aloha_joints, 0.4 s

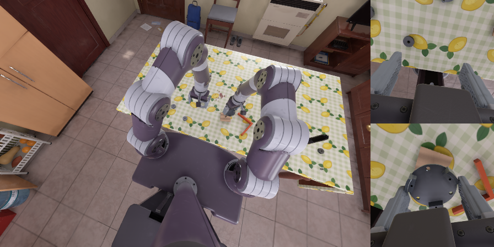R joints -8 42 32 80 0 26 -35, 477 -131 126, 0 0 -100, 68 -73 0, 79. L joints -17 25 28 102 0 24 17, 405 84 206, 0 0 -100, 0 -100 0, 94. Torso joints 788. Base. Camera -3 19 878, 35 13 -93, 35 -94 0
[-0.295, 0.435, 0.494, 1.786, -0.001, 0.427, 0.296, 1.00, -0.140, 0.740, 0.550, 1.400, -0.006, 0.453, -0.606, 0.85, 0.788, 0.000, 0.000, 0.000]

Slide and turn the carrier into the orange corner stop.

[-0.295, 0.434, 0.494, 1.787, -0.001, 0.426, 0.296, 1.00, -0.103, 0.712, 0.562, 1.429, 0.005, 0.433, -1.177, 0.74, 0.788, 0.000, 0.000, 0.000]
